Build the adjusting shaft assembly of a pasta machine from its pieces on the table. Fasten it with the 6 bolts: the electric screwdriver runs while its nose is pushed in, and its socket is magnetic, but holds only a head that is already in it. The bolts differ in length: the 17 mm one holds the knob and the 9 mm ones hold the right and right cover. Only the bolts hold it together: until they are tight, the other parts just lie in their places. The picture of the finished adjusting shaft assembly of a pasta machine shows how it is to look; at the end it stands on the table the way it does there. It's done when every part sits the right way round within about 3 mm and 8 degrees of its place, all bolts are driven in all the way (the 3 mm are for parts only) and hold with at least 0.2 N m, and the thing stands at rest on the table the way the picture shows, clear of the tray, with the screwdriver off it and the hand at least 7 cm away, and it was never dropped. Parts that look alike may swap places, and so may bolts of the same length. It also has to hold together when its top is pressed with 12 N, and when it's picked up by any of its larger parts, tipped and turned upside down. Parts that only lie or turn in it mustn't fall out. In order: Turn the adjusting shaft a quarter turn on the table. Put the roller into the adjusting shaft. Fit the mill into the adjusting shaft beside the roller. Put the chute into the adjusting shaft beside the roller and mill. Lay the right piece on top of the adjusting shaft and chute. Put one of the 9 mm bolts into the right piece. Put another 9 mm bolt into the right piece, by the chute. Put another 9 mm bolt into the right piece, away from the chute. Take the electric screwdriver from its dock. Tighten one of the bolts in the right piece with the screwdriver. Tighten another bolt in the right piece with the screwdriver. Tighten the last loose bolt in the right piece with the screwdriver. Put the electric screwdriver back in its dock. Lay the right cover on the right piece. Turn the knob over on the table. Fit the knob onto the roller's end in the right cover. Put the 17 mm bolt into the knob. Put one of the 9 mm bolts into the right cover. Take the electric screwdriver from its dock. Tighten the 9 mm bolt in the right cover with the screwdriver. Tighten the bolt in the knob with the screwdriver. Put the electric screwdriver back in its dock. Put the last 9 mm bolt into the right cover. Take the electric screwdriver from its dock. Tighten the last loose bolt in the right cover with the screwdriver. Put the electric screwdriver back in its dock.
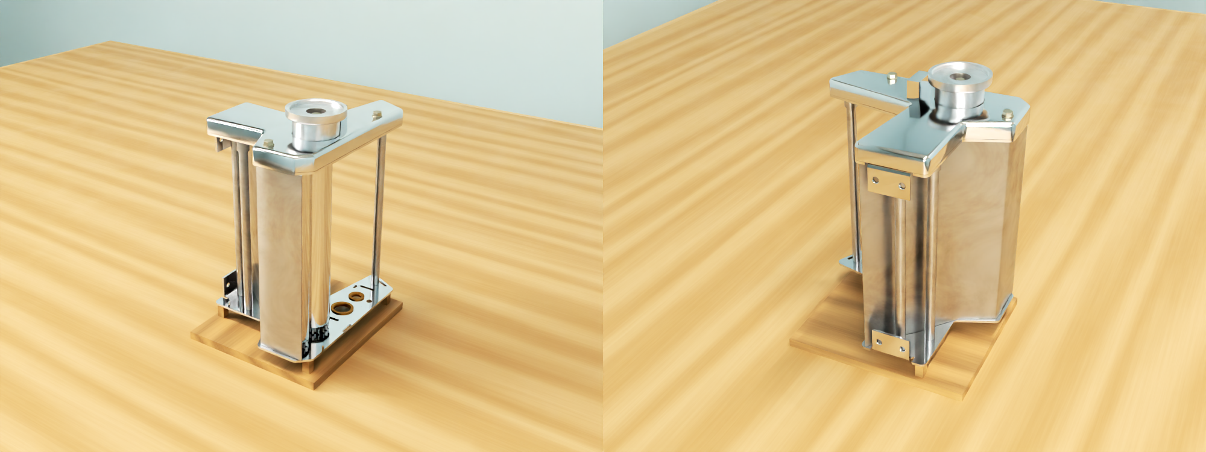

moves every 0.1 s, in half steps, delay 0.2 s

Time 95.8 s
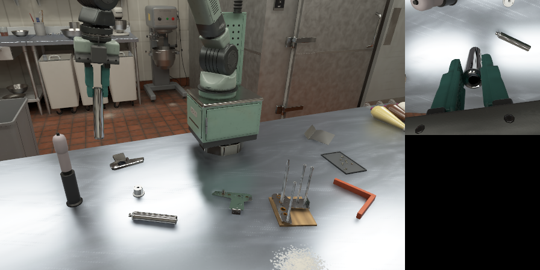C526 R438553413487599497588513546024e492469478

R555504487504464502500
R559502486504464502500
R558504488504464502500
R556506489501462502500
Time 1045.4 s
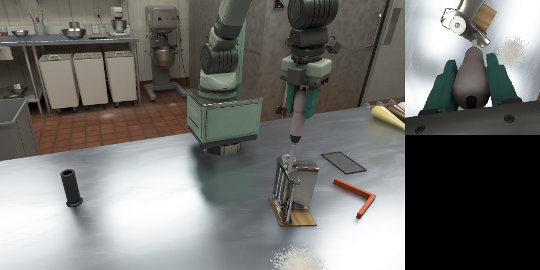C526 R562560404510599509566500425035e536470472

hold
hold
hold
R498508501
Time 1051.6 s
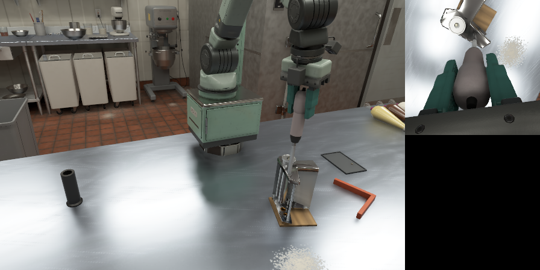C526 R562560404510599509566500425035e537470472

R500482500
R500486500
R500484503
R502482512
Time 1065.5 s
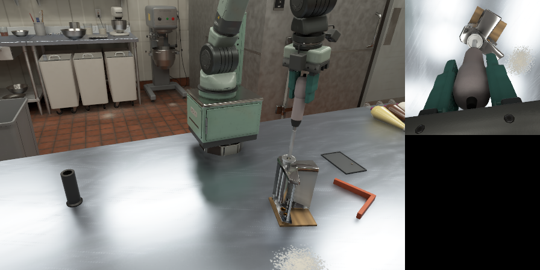C526 R566555418510599510566501425034e535464483

R498502501
R500498500
R500498500
hold
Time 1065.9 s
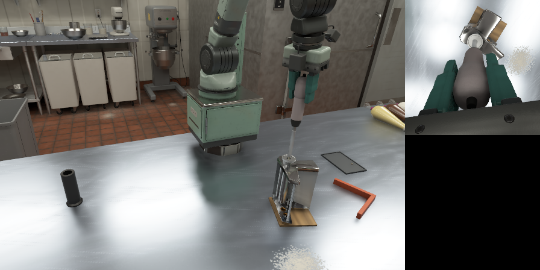C526 R566555418510599510566501425034e535464483

hold
hold
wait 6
R499500498
R497502497
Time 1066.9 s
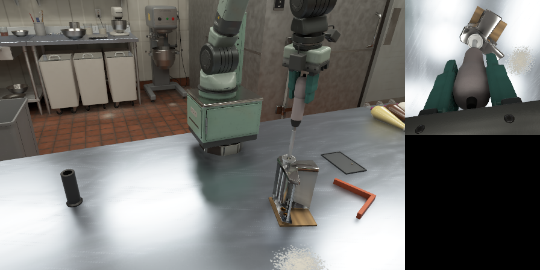C526 R566555418510599510566501425034e535464483

R496502495
R499502496
R502500499500500500500
R503500500
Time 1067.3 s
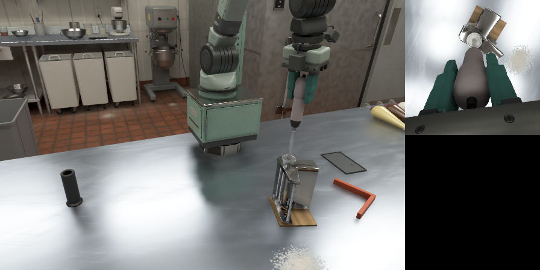C526 R566555417510599510566501425034e535464482

R503500503
R503500503
R501500504
hold
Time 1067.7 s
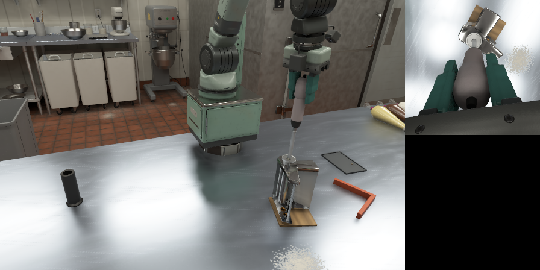C526 R566555417509599510566501425034e535464482

R500500503
R498500504
R497500503
R497500500
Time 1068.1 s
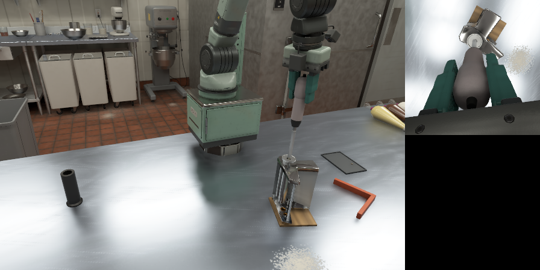C526 R566555418510599510566501425034e535464483

R496500498
R496500498
R497500497
R499500496
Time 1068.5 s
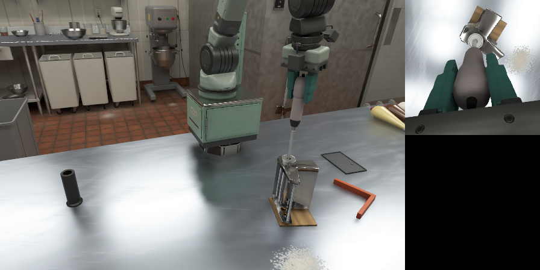C526 R565555418510599510566501425034e535464483

R502500496
R503500497
R503498497
R503498500
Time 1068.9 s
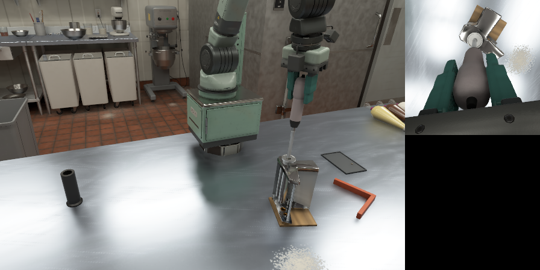C526 R565555417510599510566501425034e535464482

R503500503
hold
hold
hold
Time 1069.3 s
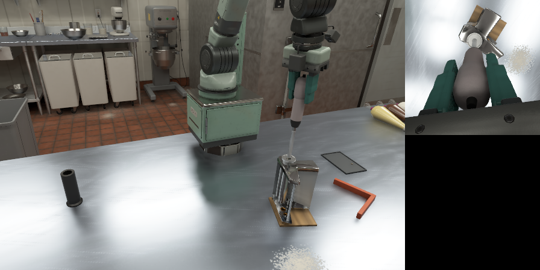C526 R566555417509599510566501425034e535464482

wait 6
R503502500
hold
R504502502
R503502503
R500502503
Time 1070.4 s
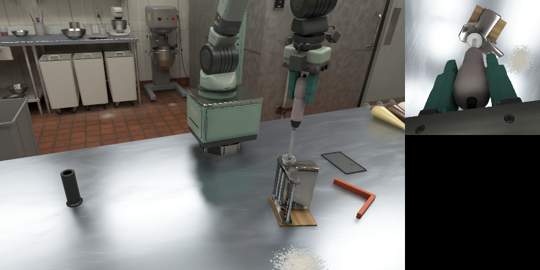C526 R566555417509599510566501425034e535464482

R498502504
R497500503
hold
R497502500
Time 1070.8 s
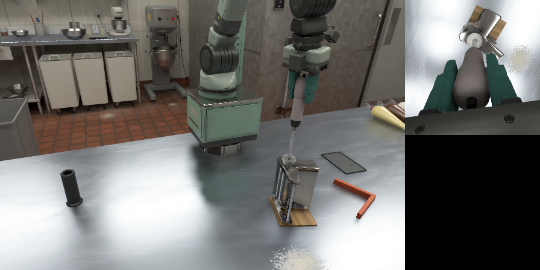C526 R566555418509599509566501425034e535464483

R497502497
hold
R499502496
hold
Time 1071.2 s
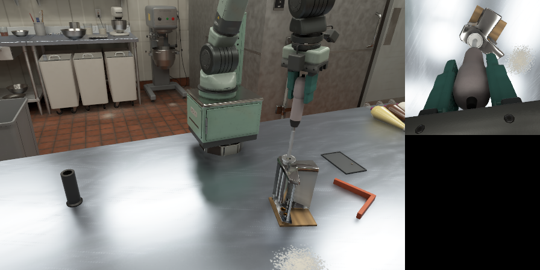C526 R565555417510599510566501425034e535464483

R502498496
R503498497
R504500499
R504502502
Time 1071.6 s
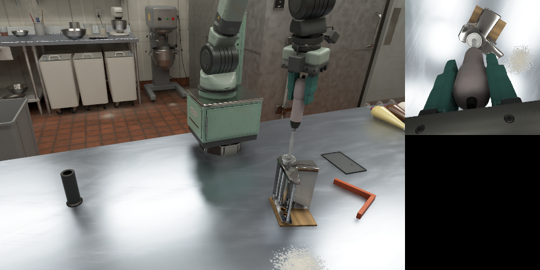C526 R566555417510599510566501425034e535465482

R504504502
R503504503
R500502503
hold
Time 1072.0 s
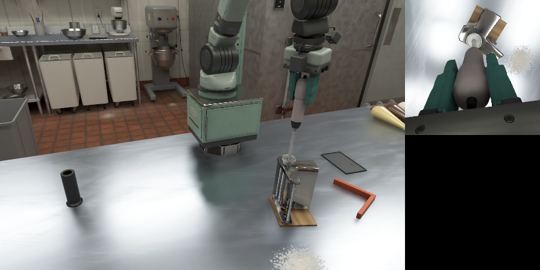C526 R566556417509599510566502425034e536465482

R497502500
hold
R498502501
hold
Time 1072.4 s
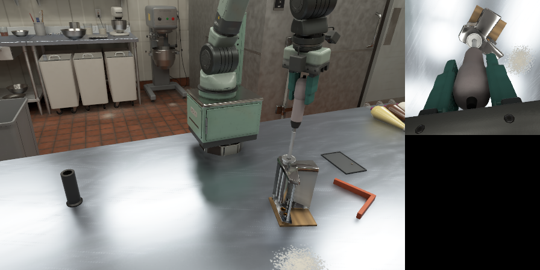C526 R566556417510599510566501425034e535464482

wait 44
R500504500
R500506500
R500506500
R500506500
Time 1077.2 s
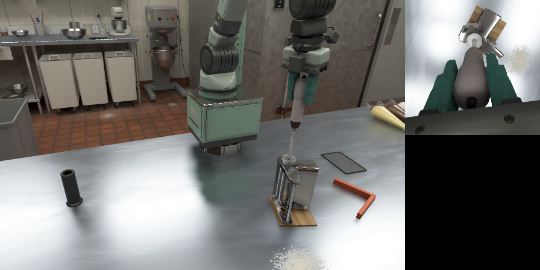C526 R566556417510599510566501425034e535464482

hold
R500506500
hold
R500508500
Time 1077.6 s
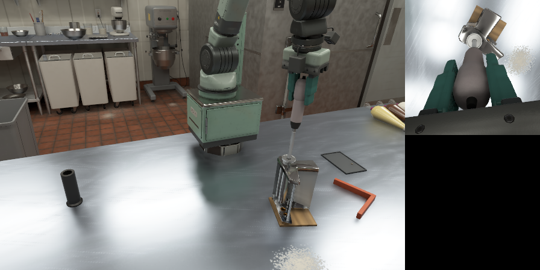C526 R566556417510599510566501425034e535465482

hold
hold
hold
hold
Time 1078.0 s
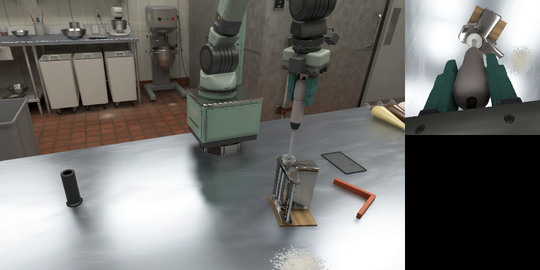C526 R566556417510599510566501425034e535465482

hold
R500508503
hold
R500506500
